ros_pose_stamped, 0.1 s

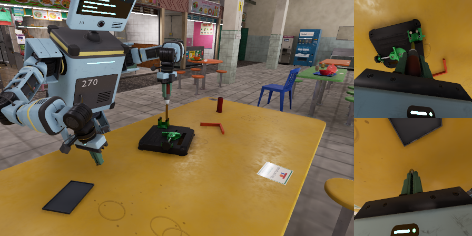R 551 -301 76, -4 29 -96, -96 -26 -4, 4. L 468 185 235, -1 1 -100, -1 100 1, 30. Base. Camera 1229 -688 529, -58 74 -35, 78 63 3
right_pose: {position: {x: 0.5511, y: -0.3006, z: 0.0764}, orientation: {x: -0.787, y: 0.599, z: 0.104, w: 0.107}}
right_gripper: {position: 0.0038}
left_pose: {position: {x: 0.4677, y: 0.1855, z: 0.2348}, orientation: {x: 0.005, y: -1.000, z: -0.003, w: 0.004}}
left_gripper: {position: 0.0298}
base: {forward: 0.0000, left: 0.0000, turn_left: 0.000}

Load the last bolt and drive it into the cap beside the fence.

right_pose: {position: {x: 0.5475, y: -0.2790, z: 0.0832}, orientation: {x: -0.883, y: 0.438, z: 0.084, w: 0.150}}
right_gripper: {position: 0.0000}
left_pose: {position: {x: 0.4677, y: 0.1855, z: 0.2308}, orientation: {x: 0.005, y: -1.000, z: -0.001, w: 0.002}}
left_gripper: {position: 0.0008}
base: {forward: 0.0000, left: 0.0001, turn_left: 0.000}
